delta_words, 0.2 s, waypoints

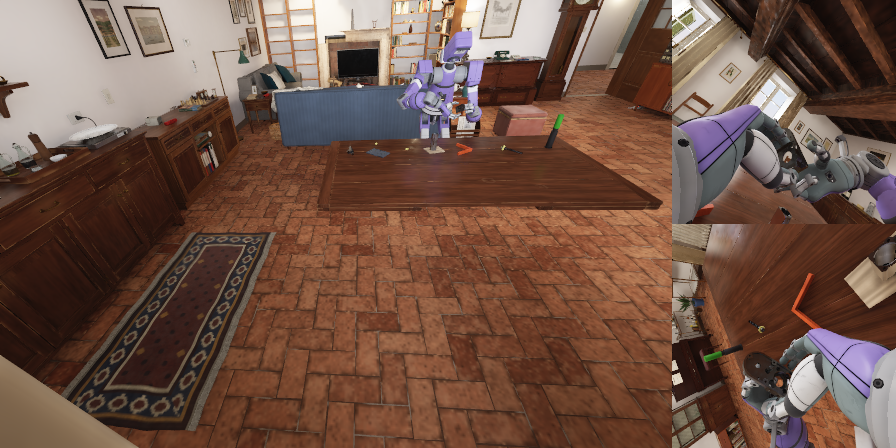R 823 559 2055, 96 -2 28, 16 87 -47, 62, tips 15 8 124, 24 85 126, 6 85 125, -10 40 66. L 844 562 2061, -96 1 -28, -24 50 83, 36, tips 15 -21 124, 24 -72 125, 5 -72 125, -10 -43 56. Base. Camera 1571, -3 59 81, 100 5 0

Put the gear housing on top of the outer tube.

R left 1 close 7t500506500i500496500m500495500r500500501 L right 0 tipaway 0 close 14t501486497i500507499m501507498r499500500 B500500500
